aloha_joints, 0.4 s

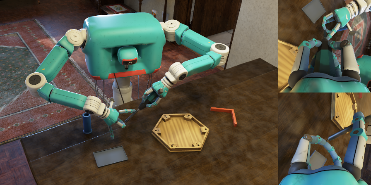R joints 51 52 -60 104 -82 50 -147, 434 -99 96, 0 71 -70, 97 16 16, 0, tips 0 -5 111, 85 0 117, 0 5 111, -88 0 115. L joints 75 48 -68 108 -80 49 -11, 428 12 212, -1 -69 -72, 19 -71 68, 27, tips 0 20 121, 20 0 122, 0 -20 122, -20 0 122. Torso joints 424. Base. Camera 1527 -386 1104, -77 25 -58, 28 96 4
[1.315, 0.844, -1.190, 1.882, -1.390, 0.848, -0.199, 0.21, 0.000, 0.020, 0.121, 0.020, 0.000, 0.122, 0.000, -0.020, 0.122, -0.020, 0.000, 0.122, 0.895, 0.915, -1.045, 1.812, -1.425, 0.865, -2.568, 0.00, 0.000, -0.005, 0.111, 0.085, 0.000, 0.117, 0.000, 0.005, 0.111, -0.088, 0.000, 0.115, 0.424, 0.000, 0.000, 0.000]

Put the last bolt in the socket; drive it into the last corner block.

[1.283, 0.836, -1.153, 1.902, -1.439, 0.871, -0.738, 0.09, 0.000, -0.007, 0.103, -0.021, -0.004, 0.087, 0.001, 0.022, 0.085, 0.021, -0.004, 0.088, 0.894, 0.916, -1.046, 1.813, -1.426, 0.865, -2.567, 0.00, 0.000, -0.002, 0.108, 0.085, 0.000, 0.117, 0.000, 0.000, 0.108, -0.089, 0.000, 0.114, 0.424, 0.000, 0.000, 0.000]
